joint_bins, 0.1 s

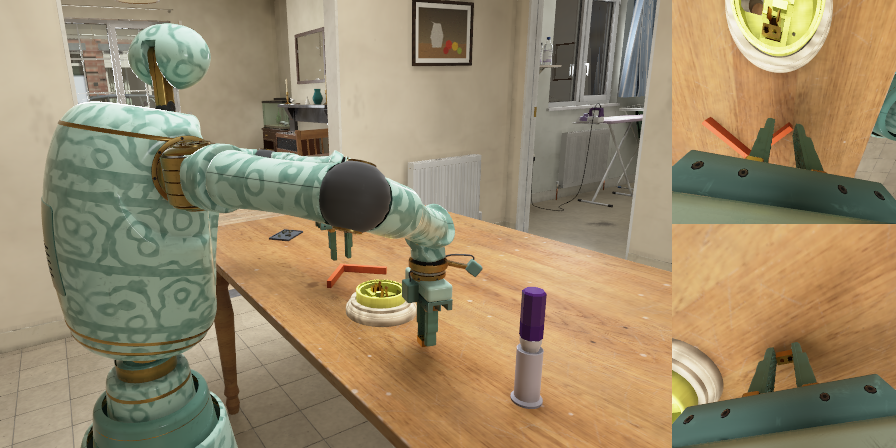R joints 106 72 -117 106 -118 80 29, 450 -402 36, 0 0 -100, -29 -96 0, 23. L joints 89 2 -84 85 115 -115 19, 470 -56 100, 0 0 -100, -98 18 0, 27. Torso joints 244. Base. Camera -106 -1048 486, 48 84 -26, 86 -50 -4

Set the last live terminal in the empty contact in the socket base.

131 123 129 131 128 132 107 39 128 141 129 138 130 128 125 62 128 128 128 128
